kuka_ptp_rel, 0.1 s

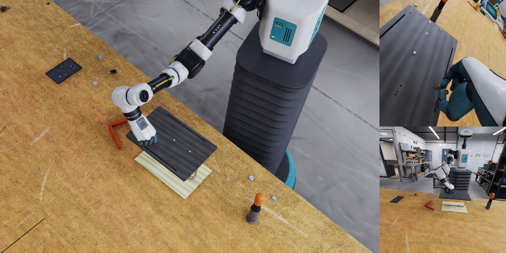R joints 46 18 62 47 -103 -73, 560 -304 205, -4 -6 -100, 29 96 -7, 0, tips 17 36 106, 19 53 108, 7 44 67, -10 41 60, -22 41 54. Torso joints 436. Base. Camera 1392 247 1703, -53 -24 -81, -47 88 5

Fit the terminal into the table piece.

PTP_REL {A1 -1.16, A2 -0.39, A3 3.19, A4 -2.24, A5 -0.57, A6 4.09}
GRIP(0.4)
